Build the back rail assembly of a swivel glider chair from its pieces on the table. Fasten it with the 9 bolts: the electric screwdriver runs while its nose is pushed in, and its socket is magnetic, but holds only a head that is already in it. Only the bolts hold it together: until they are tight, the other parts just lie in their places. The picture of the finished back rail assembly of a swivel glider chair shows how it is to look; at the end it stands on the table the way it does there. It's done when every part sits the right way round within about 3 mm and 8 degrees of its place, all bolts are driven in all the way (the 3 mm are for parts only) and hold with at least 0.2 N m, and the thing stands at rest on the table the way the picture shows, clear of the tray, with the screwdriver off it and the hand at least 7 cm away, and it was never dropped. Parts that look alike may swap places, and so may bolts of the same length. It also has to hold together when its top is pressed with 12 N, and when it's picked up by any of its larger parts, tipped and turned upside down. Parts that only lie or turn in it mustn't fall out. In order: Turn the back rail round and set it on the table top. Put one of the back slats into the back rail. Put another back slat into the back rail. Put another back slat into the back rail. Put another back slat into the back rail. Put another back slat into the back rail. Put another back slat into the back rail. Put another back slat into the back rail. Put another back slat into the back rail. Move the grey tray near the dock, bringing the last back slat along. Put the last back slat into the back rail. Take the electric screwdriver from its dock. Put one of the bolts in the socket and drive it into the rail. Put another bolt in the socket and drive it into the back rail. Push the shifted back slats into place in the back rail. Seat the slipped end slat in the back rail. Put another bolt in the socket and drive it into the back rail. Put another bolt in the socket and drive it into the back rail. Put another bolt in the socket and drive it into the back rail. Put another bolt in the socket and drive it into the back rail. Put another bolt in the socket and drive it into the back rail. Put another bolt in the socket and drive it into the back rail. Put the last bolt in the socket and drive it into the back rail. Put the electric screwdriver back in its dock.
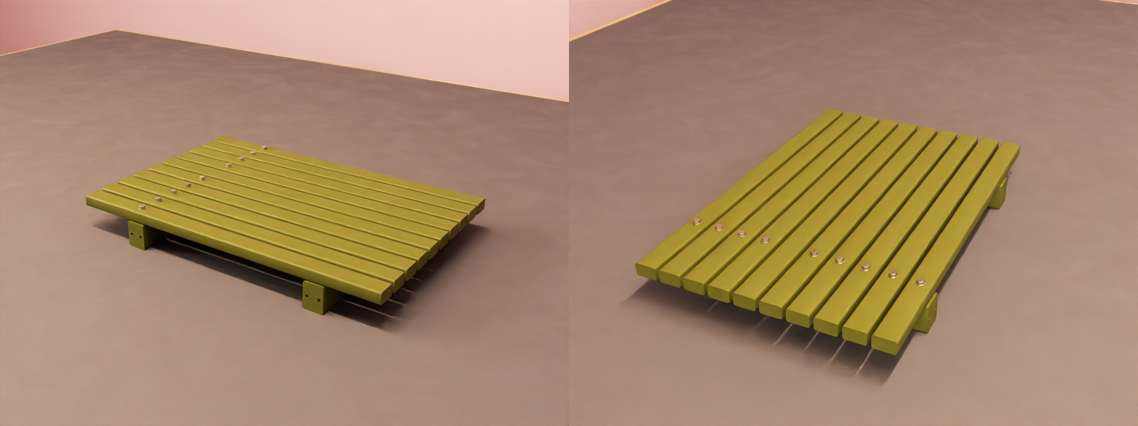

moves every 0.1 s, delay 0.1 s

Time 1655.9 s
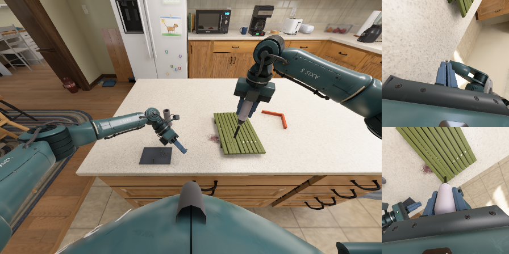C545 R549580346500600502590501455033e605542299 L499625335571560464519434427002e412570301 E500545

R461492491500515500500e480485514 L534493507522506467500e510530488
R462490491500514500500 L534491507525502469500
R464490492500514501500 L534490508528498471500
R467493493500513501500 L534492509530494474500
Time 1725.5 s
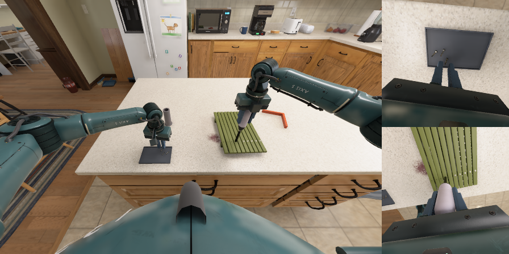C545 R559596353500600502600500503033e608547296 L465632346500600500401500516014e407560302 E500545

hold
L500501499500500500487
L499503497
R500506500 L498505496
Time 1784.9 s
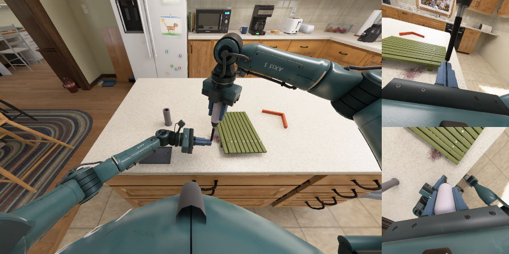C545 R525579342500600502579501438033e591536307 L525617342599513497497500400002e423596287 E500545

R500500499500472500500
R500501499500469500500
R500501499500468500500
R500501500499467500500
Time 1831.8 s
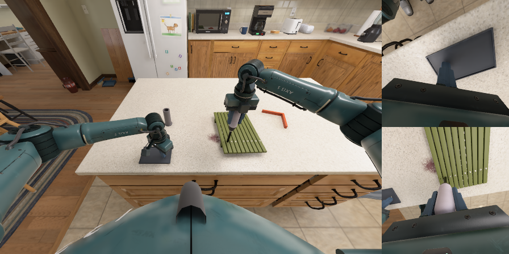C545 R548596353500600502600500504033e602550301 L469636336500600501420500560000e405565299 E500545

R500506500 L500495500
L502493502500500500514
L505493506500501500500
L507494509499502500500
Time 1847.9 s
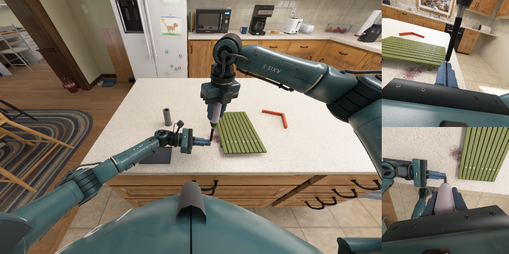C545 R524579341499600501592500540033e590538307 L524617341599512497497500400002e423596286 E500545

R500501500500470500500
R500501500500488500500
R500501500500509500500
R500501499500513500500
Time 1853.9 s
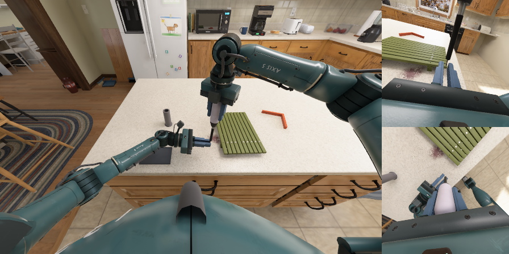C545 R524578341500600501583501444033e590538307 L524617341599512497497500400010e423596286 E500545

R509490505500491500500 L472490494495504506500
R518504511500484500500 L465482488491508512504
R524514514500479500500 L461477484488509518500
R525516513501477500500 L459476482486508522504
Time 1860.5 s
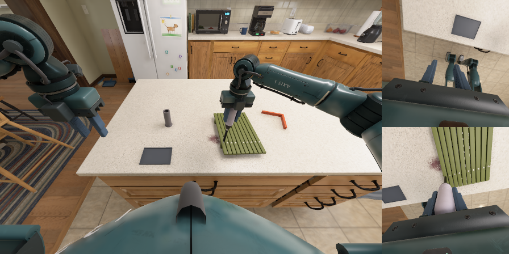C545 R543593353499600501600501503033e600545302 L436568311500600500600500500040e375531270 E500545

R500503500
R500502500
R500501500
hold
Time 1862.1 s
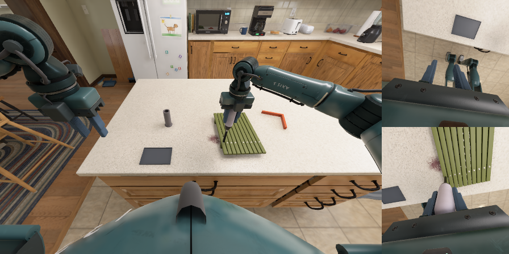C545 R543595353499600501600501503033e600546302 L436568311500600500600500500040e375531270 E500545

R500505500
R500507500
R500507500
R500508500
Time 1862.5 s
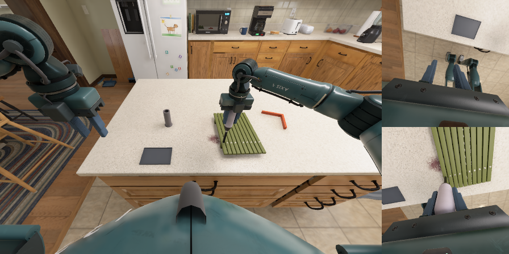C545 R543596353499600501600501503033e600546302 L436568311500600500600500500040e375531270 E500545

hold
hold
hold
hold
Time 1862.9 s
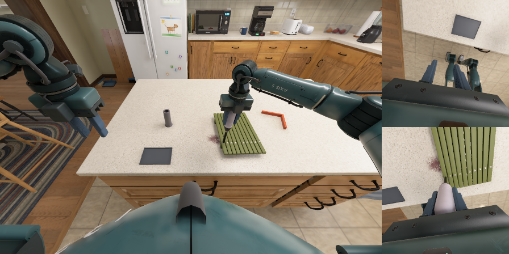C545 R543597353499600501600501503033e600547302 L436568311500600500600500500040e375531270 E500545

R500505500
hold
hold
R500506500
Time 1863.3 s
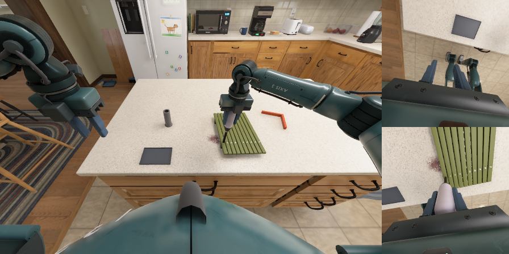C545 R543597353499600501600501503033e600547302 L436568311500600500600500500040e375531270 E500545

hold
hold
hold
hold
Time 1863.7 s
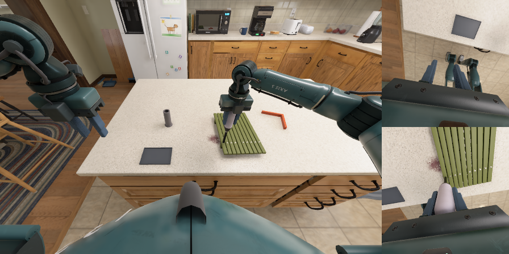C545 R543597353499600501600500503033e600547302 L436568311500600500600500500040e375531270 E500545

hold
hold
hold
Re500511499
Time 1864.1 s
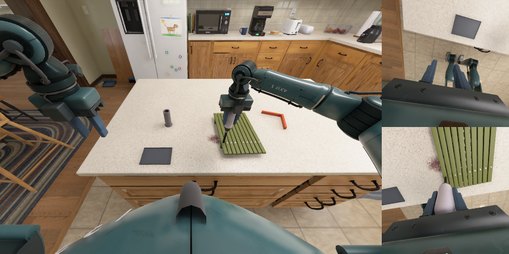C545 R543597353499600501600500503033e600547302 L436568311500600500600500500040e375531270 E500545

hold
hold
R500505500
hold
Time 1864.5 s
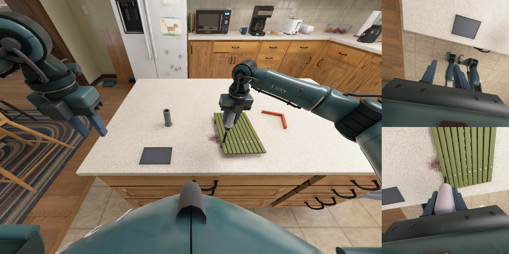C545 R543597353499600501600500503033e599549302 L436568311500600500600500500040e375531270 E500545

hold
hold
R500506500
hold
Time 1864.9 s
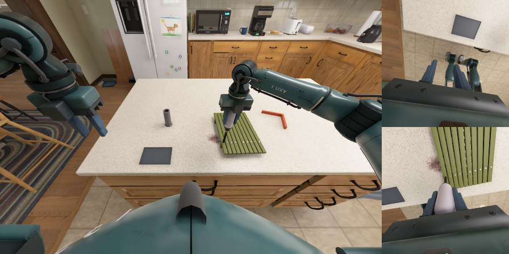C545 R543597353499600501600500503033e599549302 L436568311500600500600500500040e375531270 E500545

hold
hold
hold
R500506500
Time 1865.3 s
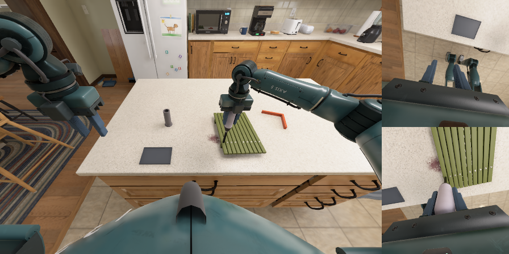C545 R543597353499600501600500503033e599549302 L436568311500600500600500500040e375531270 E500545

hold
hold
hold
hold
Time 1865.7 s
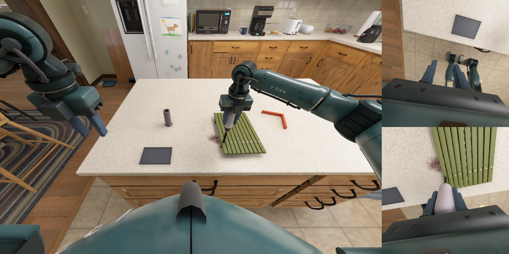C545 R543597353500600501600500503033e599549302 L436568311500600500600500500040e375531270 E500545

R500506500
hold
hold
hold
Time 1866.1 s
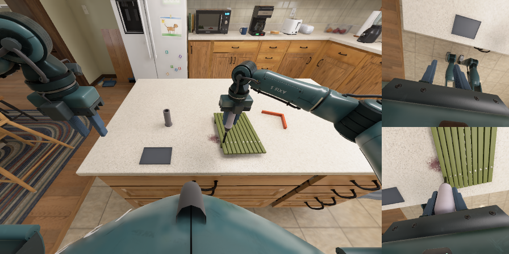C545 R543597353500600501600500503033e599549302 L436568311500600500600500500040e375531271 E500545

R500506500
hold
hold
hold
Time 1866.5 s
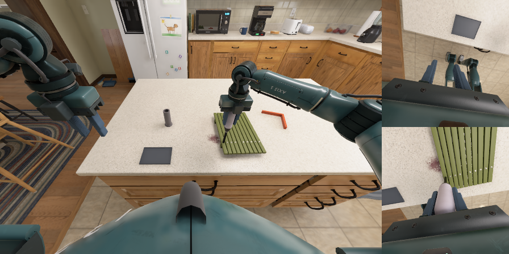C545 R543598353500600501600500503033e599549302 L436568311500600500600500500040e375531271 E500545

hold
hold
R500506500
hold
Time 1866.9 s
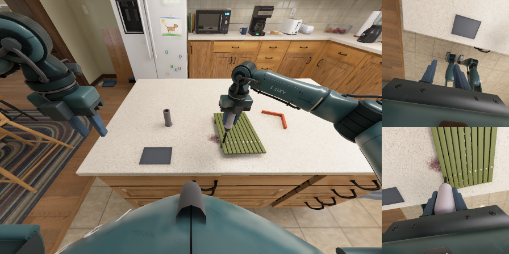C545 R543598353500600501600500503033e599549302 L436568311500600500600500500040e375531270 E500545

hold
hold
hold
R500506500
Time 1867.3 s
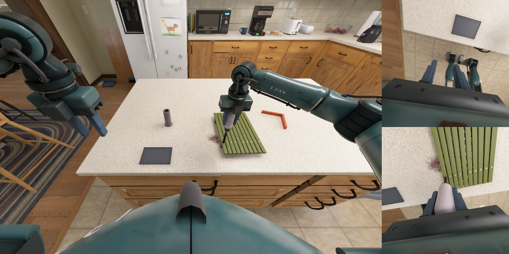C545 R543598353500600501600500504033e599549302 L436568311500600500600500500040e375531271 E500545

hold
hold
hold
hold
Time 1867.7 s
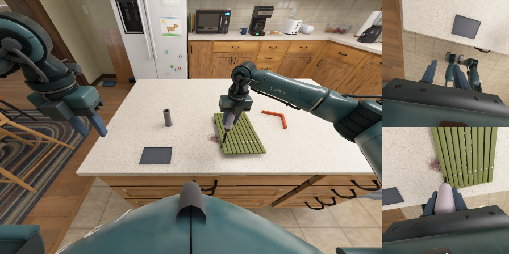C545 R543598353500600501600500503033e599549303 L436568311500600500600500500040e375531271 E500545

hold
hold
hold
hold
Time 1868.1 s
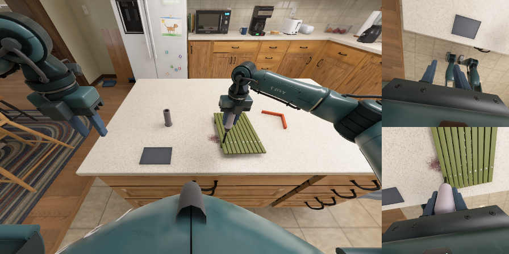C545 R543598353500600501600500503033e599549302 L436568311500600500600500500040e375531271 E500545

hold
hold
hold
hold
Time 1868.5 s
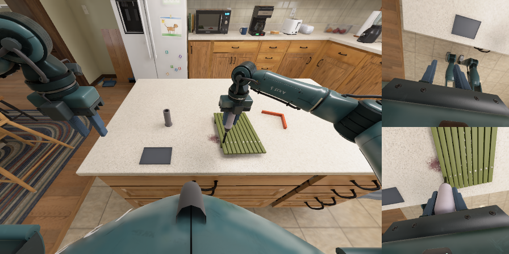C545 R543598353500600501600500503033e599549302 L436568311500600500600500500040e375531271 E500545

hold
hold
hold
hold
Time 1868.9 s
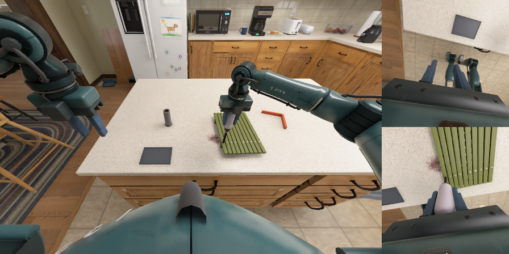C545 R543598353500600501600500503033e599549302 L436568311500600500600500500040e375531271 E500545

hold
hold
hold
hold
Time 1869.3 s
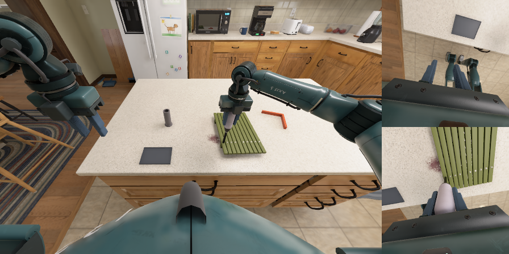C545 R543598353500600501600500503033e599549302 L436568311500600500600500500040e375531271 E500545

hold
hold
hold
hold
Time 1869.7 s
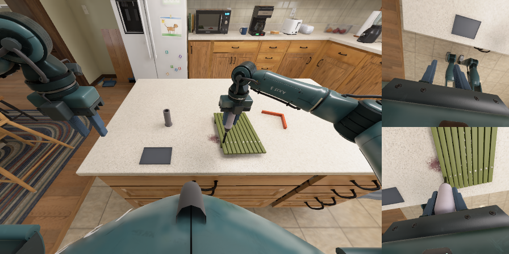C545 R543598353500600501600500503033e599549302 L436568311500600500600500500040e375531271 E500545

hold
hold
hold
hold
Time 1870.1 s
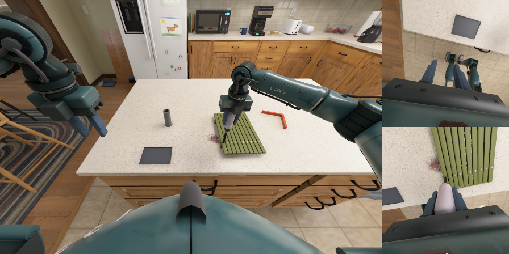C545 R543598353500600501600500503033e599549302 L436568311500600500600500500040e375531271 E500545

hold
hold
hold
hold
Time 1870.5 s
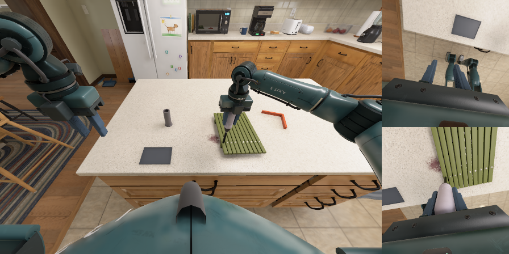C545 R543598353500600501600500503033e599549302 L436568311500600500600500500040e375531271 E500545

hold
hold
hold
hold
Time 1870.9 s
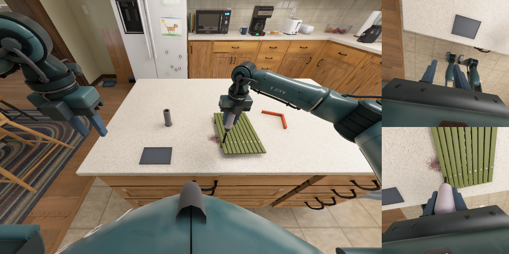C545 R543598353500600501600500503033e599549302 L436568311500600500600500500040e375531271 E500545

hold
hold
hold
hold
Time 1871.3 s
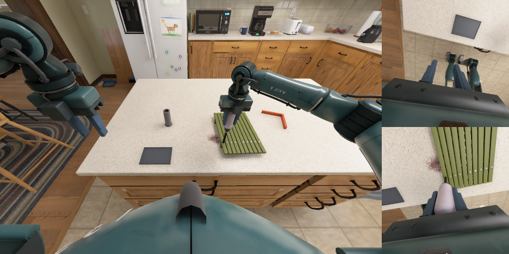C545 R543598353500600501600500503033e599549302 L436568311500600500600500500040e375531271 E500545

R501501500
R502484499
R507469501501499500500
R518464509501497500500
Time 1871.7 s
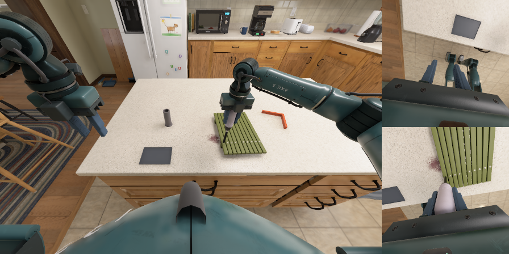C545 R544594353499600501600501503033e600548302 L436568311500600500600500500040e375531270 E500545

R530469517500494500500
R539475523500493500500
R542477525500492500500
R542477525500492500500
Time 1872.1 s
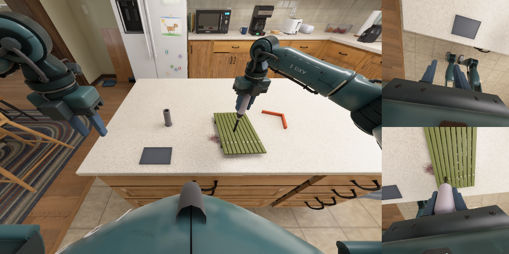C545 R560580362499600501599501514033e602541301 L436568311500600500600500500040e375531270 E500545

R539477525501492499500
R539477526501492499500
R537478525501492500500
R530483519501494500500
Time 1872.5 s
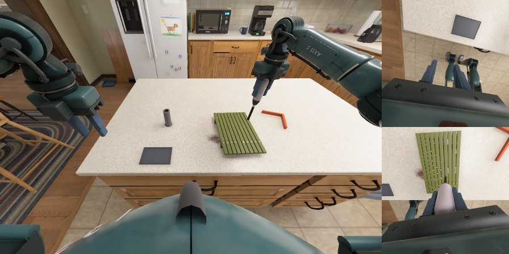C545 R577571372499600502597501525033e600534302 L436568311500600500600500500040e375531270 E500545

R520489512501496499500
R509494506500498499500
R502498502
hold
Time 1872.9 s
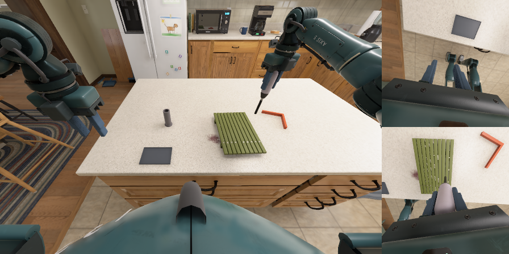C545 R582568376499600502596500529033e597532304 L436568311500600500600500500040e375531270 E500545

hold
hold
hold
hold
hold
hold
hold
hold
R500499500
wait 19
B500502504
B500508516
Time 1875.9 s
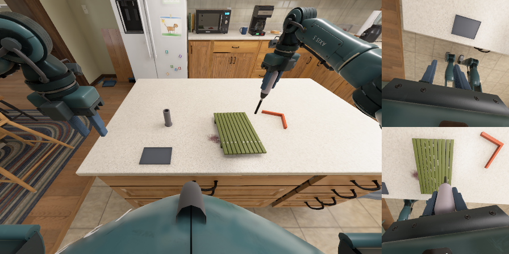C545 R582568376499600502596500529033e597532304 L436568311500600500600500500040e375531270 E500545

B500516534
B501523550
B501528559
B500528559
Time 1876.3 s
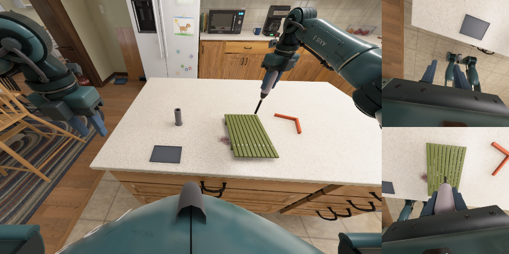C545 R582568376499600502596500529033e593532306 L436568311500600500600500500040e372531267 E500545

B500524551
B500517537
B500508519
B501505512
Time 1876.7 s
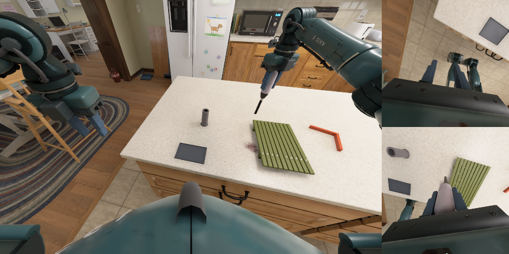C545 R582568376500600502596500529033e597532304 L436568311500600500600500500040e376531270 E500545

B504509522
B508518540
B510525555
B510528560
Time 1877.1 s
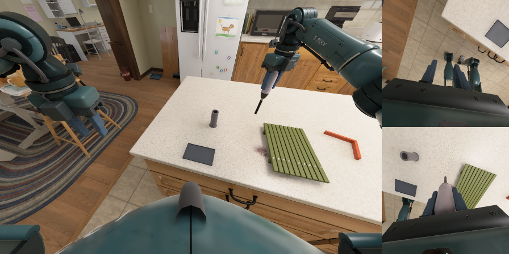C545 R582568376499600502596501529033e593532306 L436568311499600500600501500040e372531268 E500545

B509526557
B508520545
B505512527
hold
